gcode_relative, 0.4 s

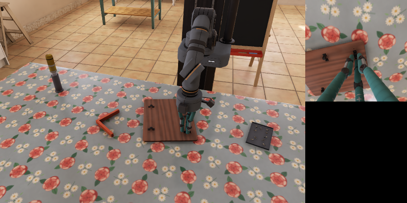R 639 62 42, 0 0 -100, 66 75 0, 14. Base. Camera 1396 161 766, -76 -25 -60, -31 95 -1

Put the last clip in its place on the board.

G91 G1 X-3.5 Y5.0 Z-9.2 A-0.4 B-0.3 C0.0 S10.6
